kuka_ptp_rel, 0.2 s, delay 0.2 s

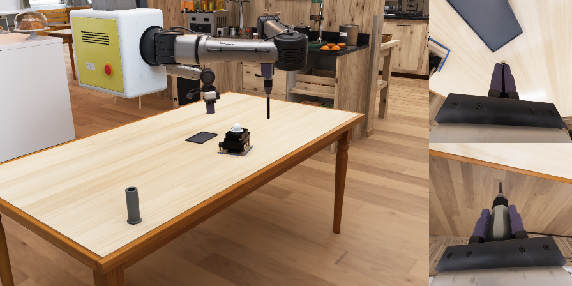R joints 86 68 -79 121 93 -98 120, 429 -330 396, 0 0 -100, 92 39 0, 30. L joints 66 23 -86 65 73 -72 6, 617 145 122, 3 -6 -100, 61 79 -3, 2. Torso joints 431. Base. Camera -947 -1315 733, 69 64 -34, 67 -74 -3

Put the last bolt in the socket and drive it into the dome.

R: PTP_REL {A1 0.03, A2 0.10, A3 0.01, A4 -0.04, A5 0.00, A6 -0.07, A7 -0.14}
R: GRIP(0.0)
L: PTP_REL {A1 -0.02, A2 -0.13, A3 0.01, A4 -0.07, A5 0.00, A6 0.02, A7 0.05}
L: GRIP(0.0)
SET_base({forward 0.0, left -0.1, turn_left 1.19})
